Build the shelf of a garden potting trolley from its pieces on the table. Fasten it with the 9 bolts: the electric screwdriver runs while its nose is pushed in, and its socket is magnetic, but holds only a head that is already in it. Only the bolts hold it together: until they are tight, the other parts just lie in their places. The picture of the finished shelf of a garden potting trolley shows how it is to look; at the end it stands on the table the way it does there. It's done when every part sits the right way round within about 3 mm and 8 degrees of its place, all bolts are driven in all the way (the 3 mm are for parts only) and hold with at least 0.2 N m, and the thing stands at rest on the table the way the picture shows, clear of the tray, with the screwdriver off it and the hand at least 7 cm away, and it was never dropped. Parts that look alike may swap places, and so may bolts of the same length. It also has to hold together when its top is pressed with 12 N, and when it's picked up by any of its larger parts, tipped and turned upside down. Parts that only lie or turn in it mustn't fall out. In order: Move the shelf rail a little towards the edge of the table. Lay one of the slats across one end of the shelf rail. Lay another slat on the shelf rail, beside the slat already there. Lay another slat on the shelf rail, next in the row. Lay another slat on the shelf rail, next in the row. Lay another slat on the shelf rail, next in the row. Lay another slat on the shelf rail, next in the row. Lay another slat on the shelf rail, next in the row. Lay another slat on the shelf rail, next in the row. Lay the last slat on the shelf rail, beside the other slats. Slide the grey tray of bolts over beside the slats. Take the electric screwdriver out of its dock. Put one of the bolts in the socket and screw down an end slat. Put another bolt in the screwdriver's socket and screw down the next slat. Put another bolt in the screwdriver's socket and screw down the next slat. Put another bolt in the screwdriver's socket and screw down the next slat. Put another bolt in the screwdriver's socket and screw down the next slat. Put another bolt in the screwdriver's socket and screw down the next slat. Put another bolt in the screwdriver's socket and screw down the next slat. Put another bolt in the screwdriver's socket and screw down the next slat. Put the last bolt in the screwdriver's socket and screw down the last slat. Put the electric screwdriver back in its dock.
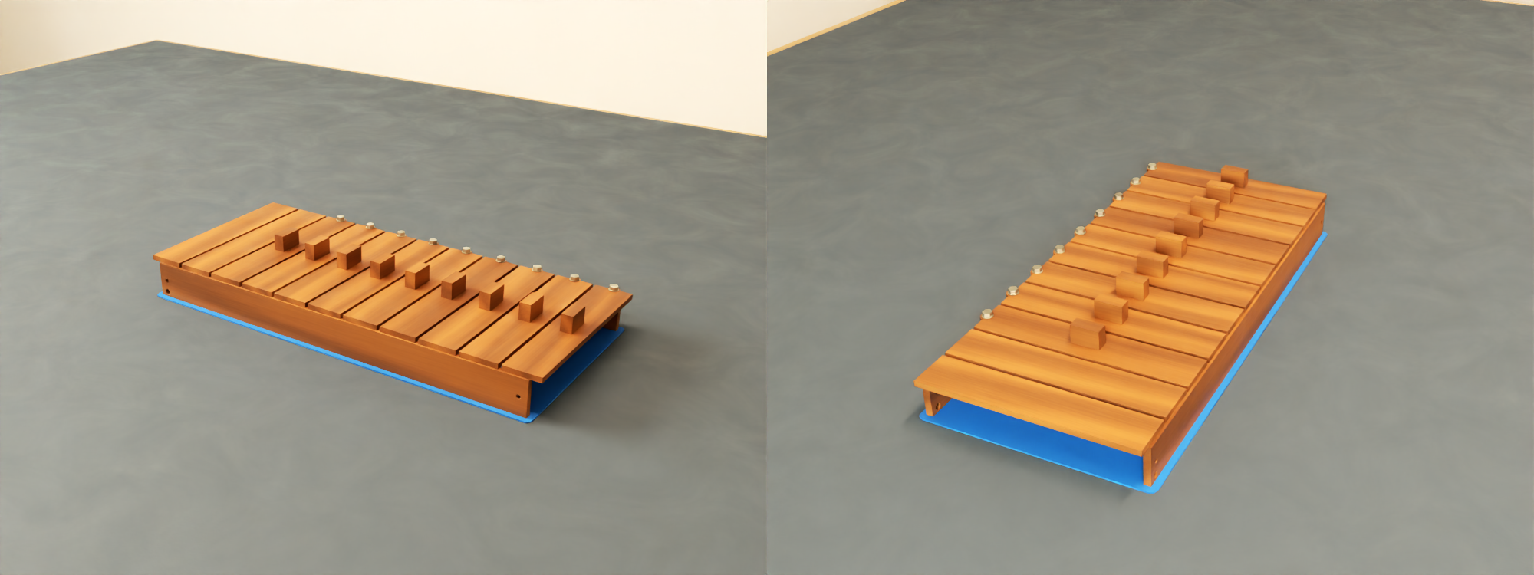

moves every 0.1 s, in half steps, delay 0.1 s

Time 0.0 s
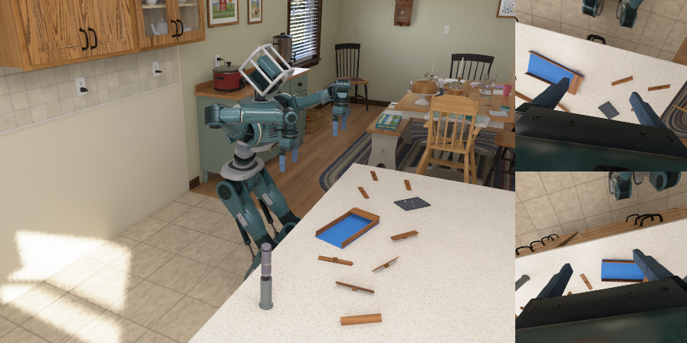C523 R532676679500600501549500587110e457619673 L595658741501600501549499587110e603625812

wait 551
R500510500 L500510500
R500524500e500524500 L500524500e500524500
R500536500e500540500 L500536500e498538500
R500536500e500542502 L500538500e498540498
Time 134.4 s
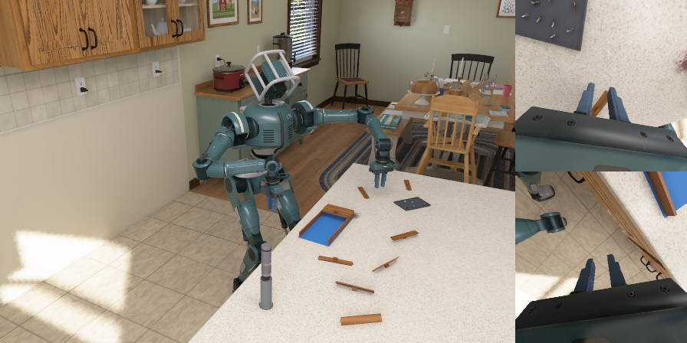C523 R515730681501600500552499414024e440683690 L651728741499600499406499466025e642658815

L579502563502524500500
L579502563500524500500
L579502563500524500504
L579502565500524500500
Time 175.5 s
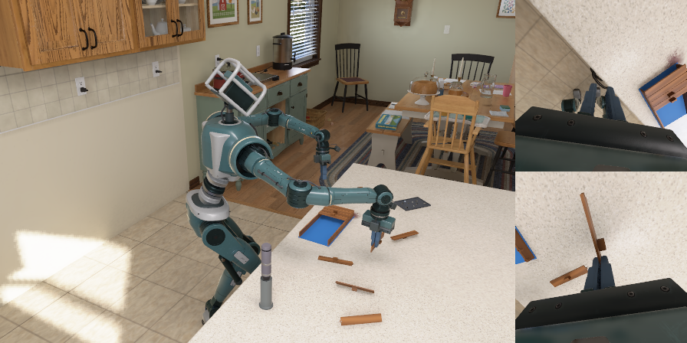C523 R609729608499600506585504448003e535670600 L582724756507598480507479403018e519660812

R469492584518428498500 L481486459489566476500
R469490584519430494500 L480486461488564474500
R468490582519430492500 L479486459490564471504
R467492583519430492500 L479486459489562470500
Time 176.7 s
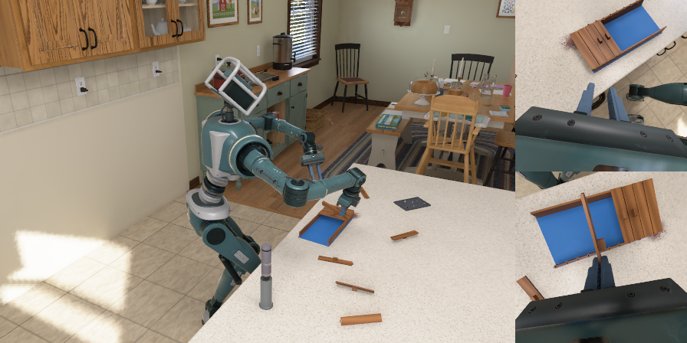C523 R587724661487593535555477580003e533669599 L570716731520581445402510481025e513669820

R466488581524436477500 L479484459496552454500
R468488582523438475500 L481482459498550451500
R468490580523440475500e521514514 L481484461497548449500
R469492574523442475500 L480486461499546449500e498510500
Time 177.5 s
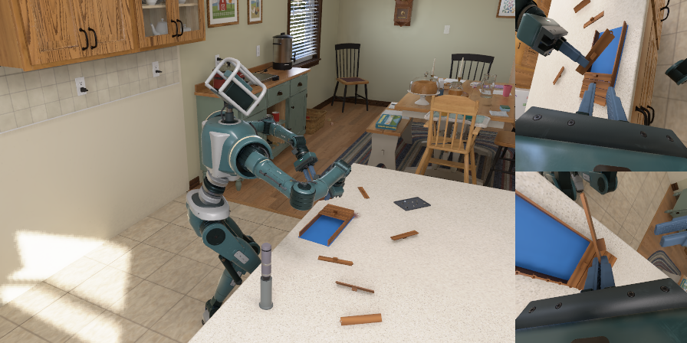C523 R575720691481585549473447581003e539675604 L563710715527564428441570540021e512675820

L490496455501530457500
L495504448501526459500
L503514448500518471500
L511522455
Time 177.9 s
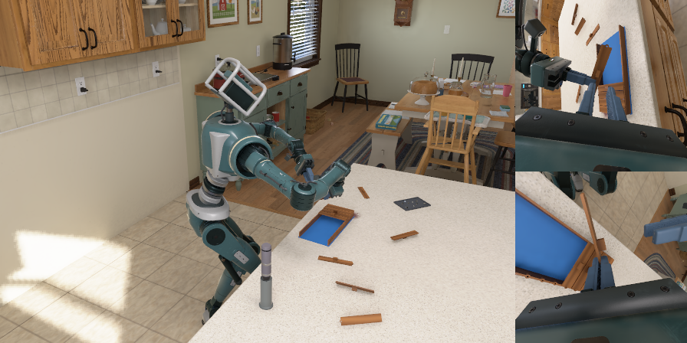C523 R575719692481584550471446579003e539675604 L561709705530555422475583550021e514678816

L513522466
L508516478500500500500
L502508489
hold
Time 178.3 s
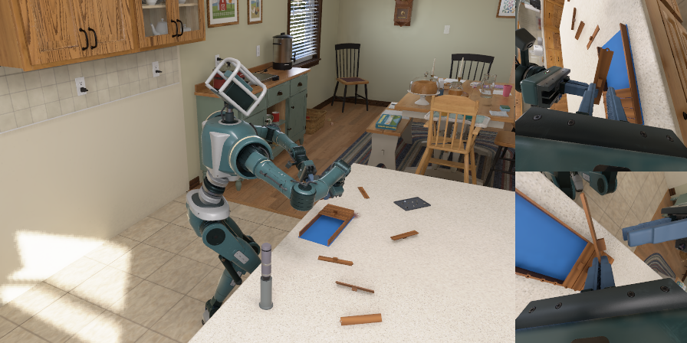C523 R575719692481584550471446579003e539675604 L563713698529554421482584551021e518681810

hold
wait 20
L502502498
L503504493
L505506485
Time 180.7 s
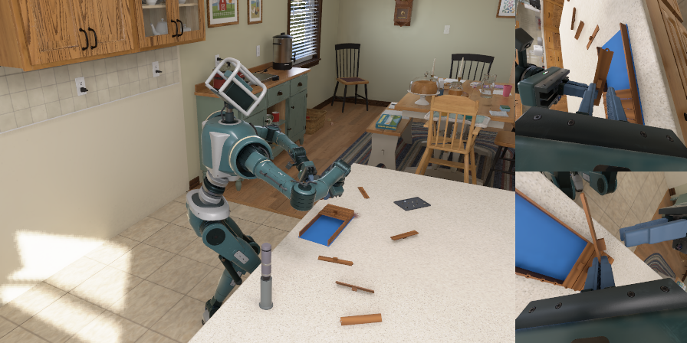C523 R575719692481584550471446579003e539675604 L564714697530554421482584551021e518681809

L507510476500498498500
L510514471
L508516472
L508514478
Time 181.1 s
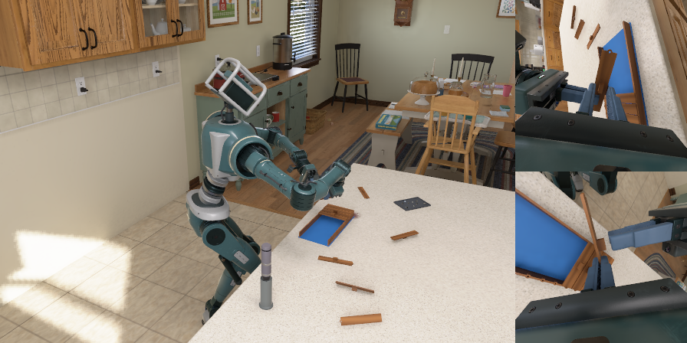C523 R575719692481584550471446579003e539675604 L565716692531553421482584550021e520683805

L505510485
L502506491
hold
hold
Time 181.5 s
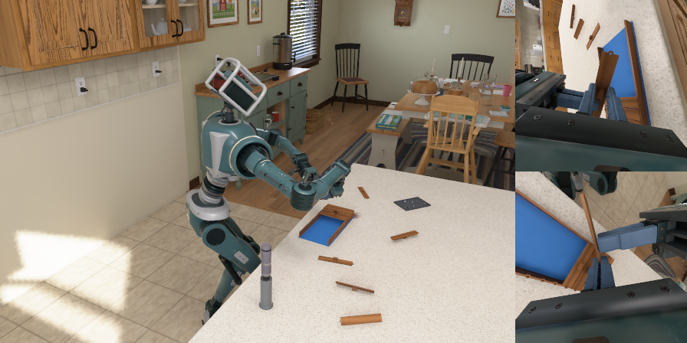C523 R575719692481584550471446579003e539675604 L566718689531554421482584550021e521685802

L500500500498500500479
hold
hold
hold
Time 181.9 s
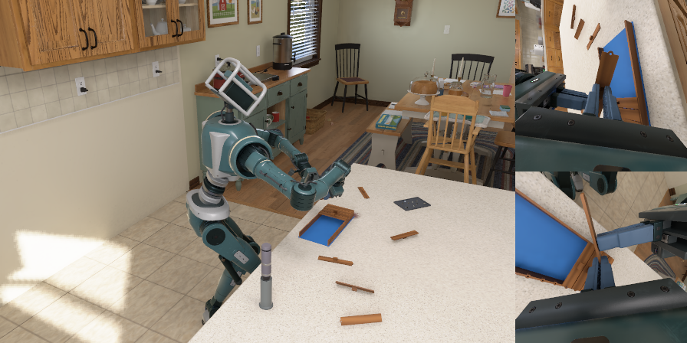C523 R575719692481584550471446579003e539675604 L566718689531553421482585550008e521685802

hold
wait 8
R500500500500500500515
hold
hold
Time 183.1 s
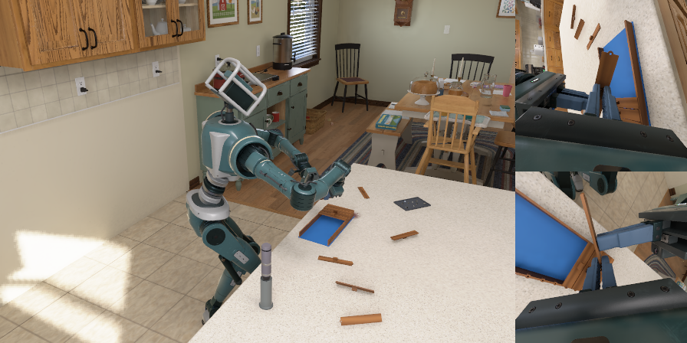C523 R575719692481584550471446579010e539675604 L566718689531553421482585550007e521685802

hold
R502498498
R503490493
R505478487
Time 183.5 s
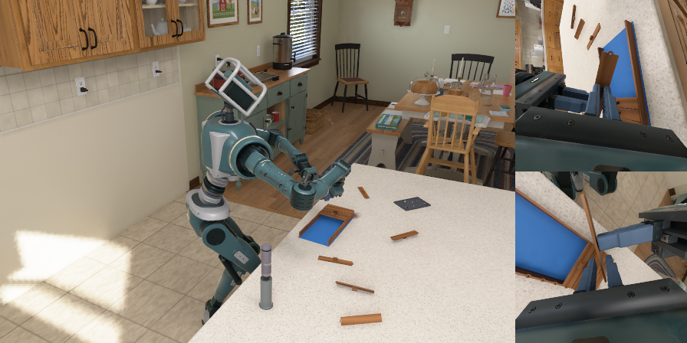C523 R575719691481584550471446579018e539675604 L566718689531553421482585550007e521685802

R508462478
R510450469
R513444465
R512450469
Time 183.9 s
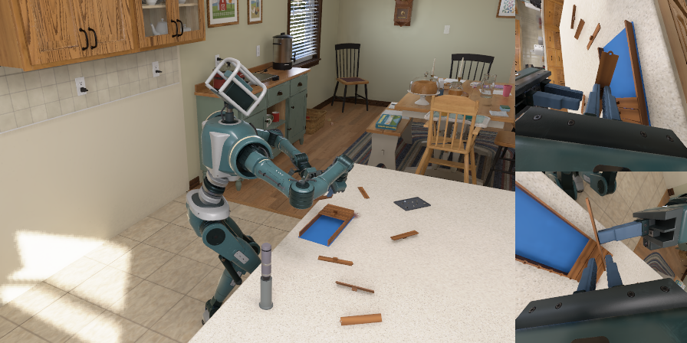C523 R577711686481584550471446579018e538672602 L566718689531553421482585550007e521685802

R510464478
R503480487
R501490496
hold
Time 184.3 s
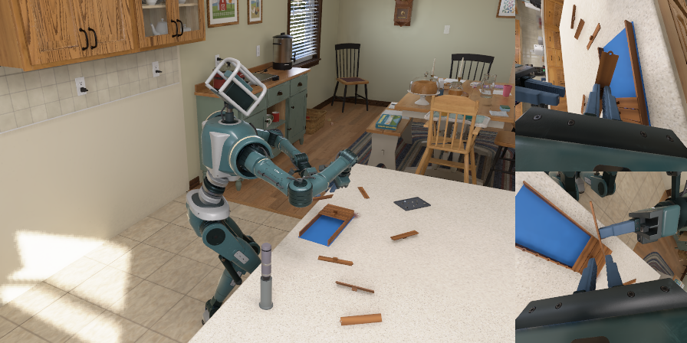C523 R578704682481584550471446579018e537670601 L566718689531553421482585550007e521685802

R500500500
hold
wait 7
L501500504502500500500
R502496498496500499500 L496500517504500501500
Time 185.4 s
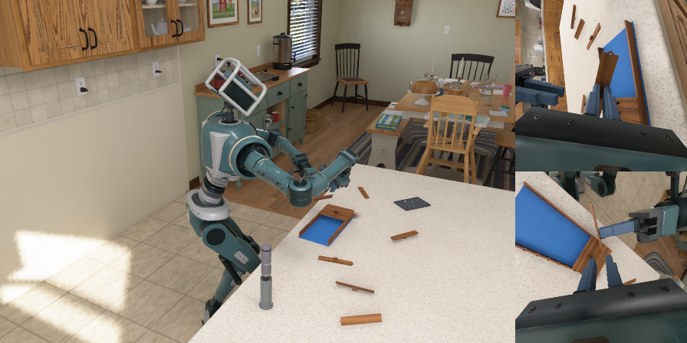C523 R578704682481584550471446579018e537670601 L566718689531553421482585550007e521685802

R501488496493500497500 L489500535507500503500e494480528
R500478492489500494500 L480500561511500504500
R499468488482500494500 L473500584518500506500
R501458484476500491500 L467502597520500508500
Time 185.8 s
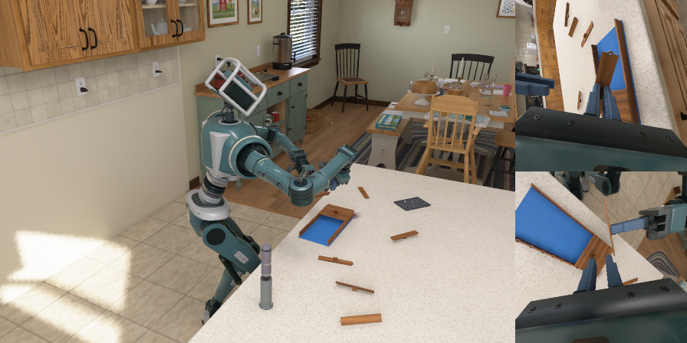C523 R578701681483588545470452583018e538669601 L563718699530558425480581555007e519682807

R504450479471500490500 L466504601522500508500
R503446477469500488500 L467504603522502508500
R501444475467500489500 L467504605522502510500
R501444477467500491500e534478527 L469504603521500510500
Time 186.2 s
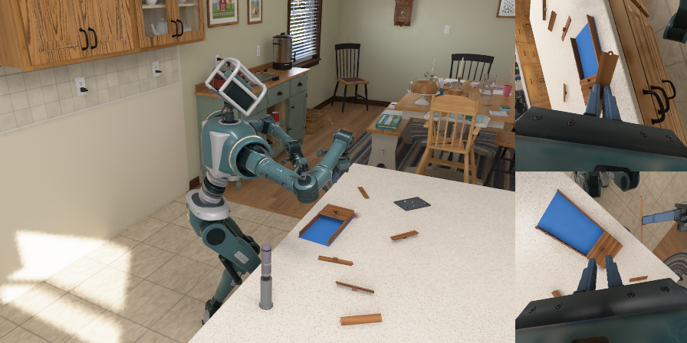C523 R579690676491596526467473590018e543668605 L556718720526571434476571567007e511674822

R502446479469500490500e530468526 L469506603522500508500
R502454481474500491500e517452515 L469504603522500508500
R501462484480498492500e503442505 L467504605522500510500e443472549
R501474487487500495500e498452500 L467502605522500510500
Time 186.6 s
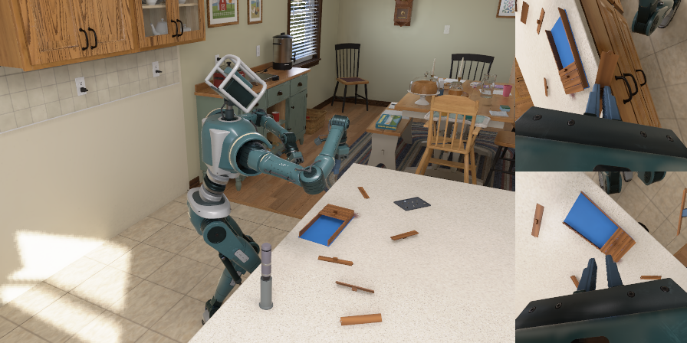C523 R579680672498600505466494594018e548661610 L549719741522581446472558576007e500666833

R500484492491500498500e496472501 L467502605522502510500
L469496603522502508500e436476536
Re500496500 L467500603520500508500
R500500500 L469500605522500508500
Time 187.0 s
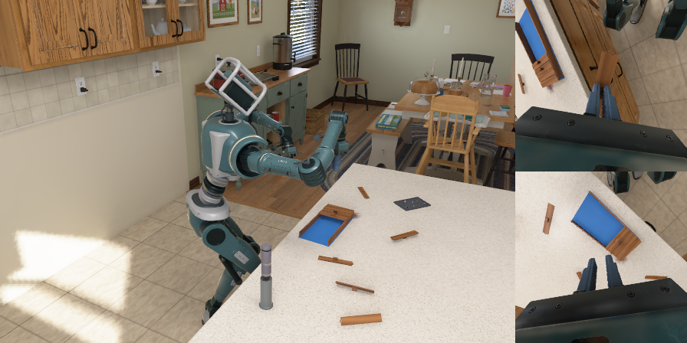C523 R579676670500600500465500594018e548653610 L542719763516590459469544584007e487663842

L468506607522500510500
L470498607522500510500
L468498609522500508500
L470496607522500508500e441486513
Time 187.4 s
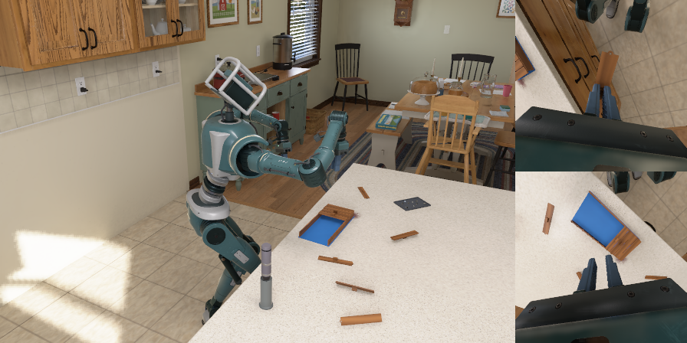C523 R579677670500600500465500594018e548654610 L535719785511596473467529590007e473660847

L468496607522500510500
L467496605522500510500
L469498605522500508500
L469500603522500508500
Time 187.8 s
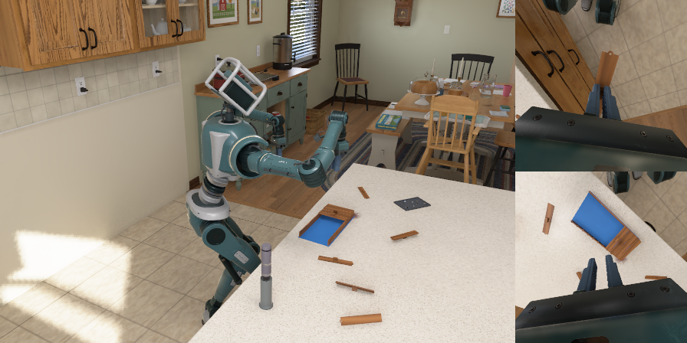C523 R579677670500600500465500594018e548654610 L527718807505599488466513593007e460659849

L471500594520500508500
R500500500 L478498570513500505500
L487498544509500502500
L494500520
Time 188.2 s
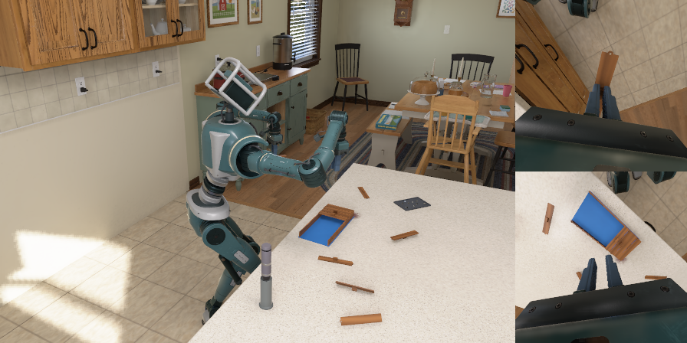C523 R579677670500600500465500594018e548654610 L522718824501600499466501594007e451659850

L497500507502500502500
L500500500
hold
hold
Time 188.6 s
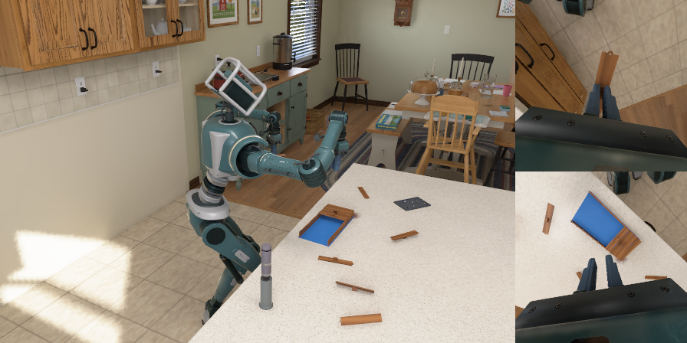C523 R579677670500600500465500594018e548654610 L521718825500600501466499594007e450659850

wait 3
B497497492
B492492477
B486485459
B481480444
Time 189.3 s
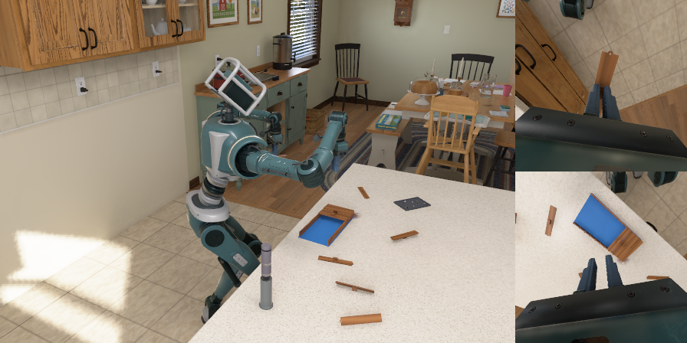C523 R578677666500600500468500595018e545654606 L524719822500600500468500595007e453659848

B478477436
B477477435
B480479442
B484483454
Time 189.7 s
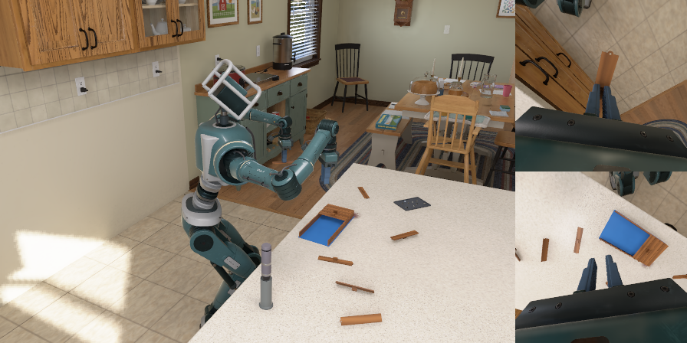C523 R562677635500600500485500599018e519654582 L536718798500600501485499599007e472659836

B491490472
L500502502 B496495487
B497494485
B494487470
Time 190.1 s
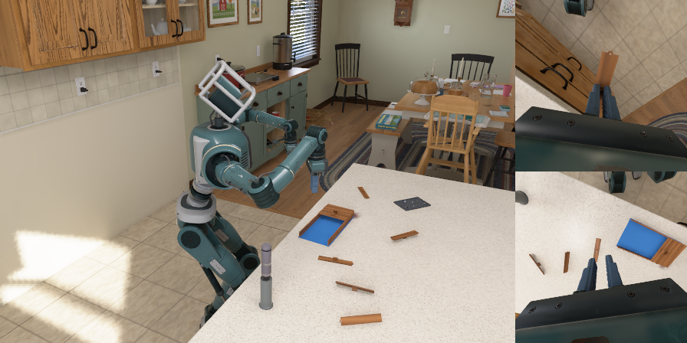C523 R551677619500600501494499600018e504654571 L541718784500600501495499600007e481659828

B489479452
B486473440
B485471435
B485473438
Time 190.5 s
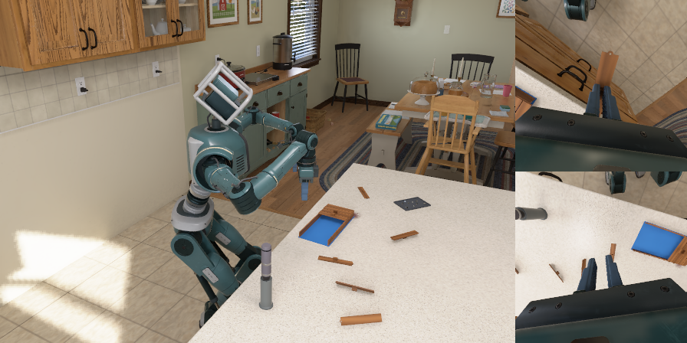C523 R538677600500600500506500600018e485654558 L548718765500600500507500600007e493659816

B487477447
B491483461
B496491480
B499495489
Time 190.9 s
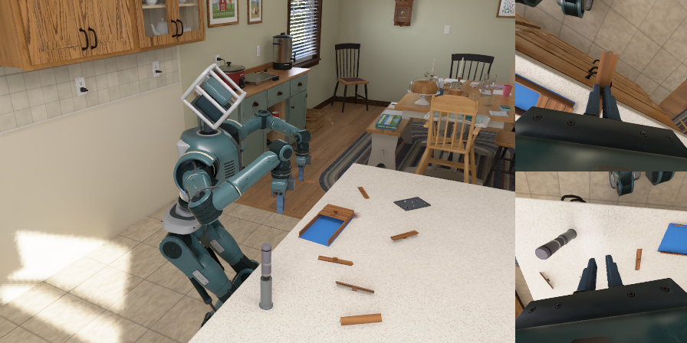C523 R516677577500600501522499598018e458654544 L552718739500600501522499597007e506659798

B499492482
B497483465
B495475450
B494470441
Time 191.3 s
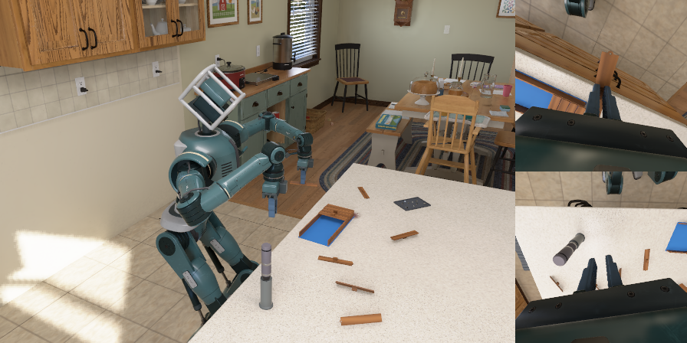C523 R509677570500600500528500596018e448654540 L554719729500600500528500596007e512659790

B494469439
B494471442
B495475452
B497483466
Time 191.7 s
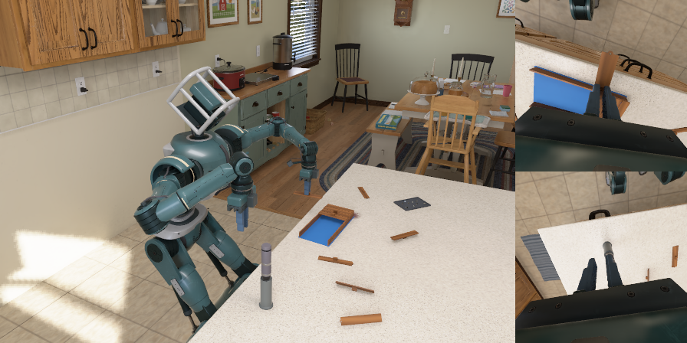C523 R484677548500600501544500590018e419654529 L556718697500600501544499590007e524659765

B499492484
hold
hold
hold
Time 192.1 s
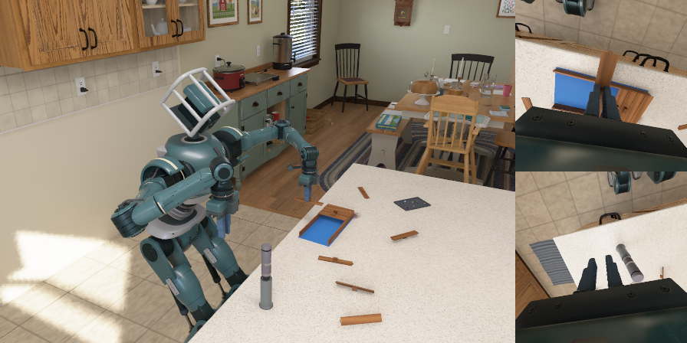C523 R474677541500600501549499587018e407654526 L555718685500600501550499587007e528659755

hold
hold
hold
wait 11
L502500500500494500500
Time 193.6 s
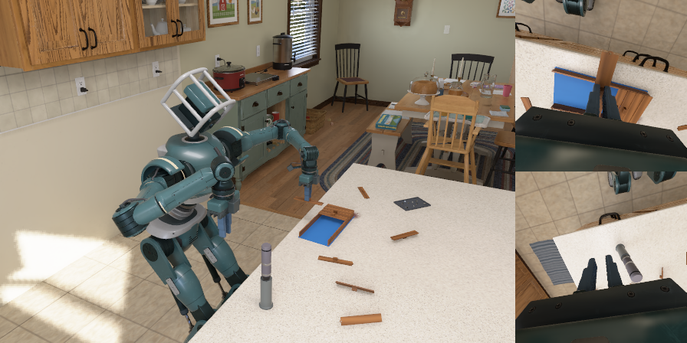C523 R474677541500600500549500587018e408654527 L555718686500600500550499587007e528659755

L506502499500484500500
L509504496500468500500
L515508495500452500500
L519508494500438500500
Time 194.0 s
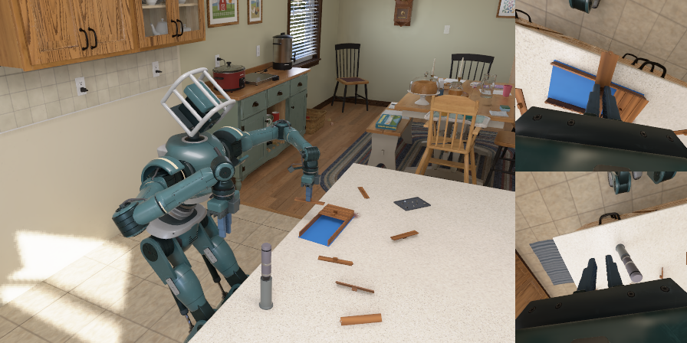C523 R474677541500600500549500587018e408654527 L556719685500600501535499594007e528659755

L522508495500432500500
L523508495500432500500
L523508495500432500500
L523508495500432500500
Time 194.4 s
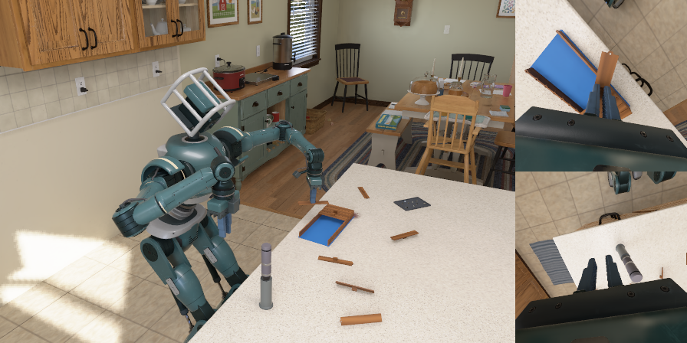C523 R474677541500600500549500587018e408654527 L560721684499600501487499599007e530660753

L522508495500432498500e508496488
L522508495500432498500
L522510495500430500500
L522512495500430500500
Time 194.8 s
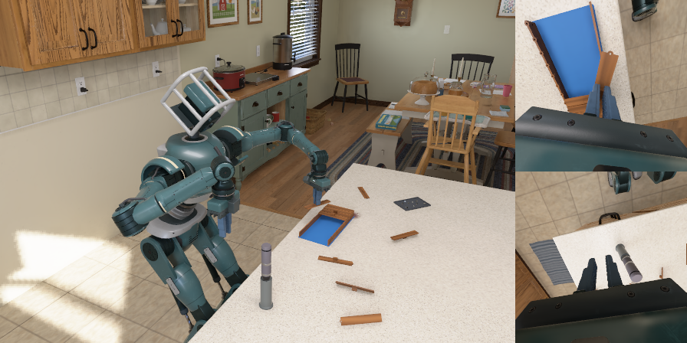C523 R474677541500600500549500587018e408654527 L565722684499600501441499581007e532660750

L522510495500432500500
L522508495500432500500
L521508493500432500500
L523508493500432500500e509496486
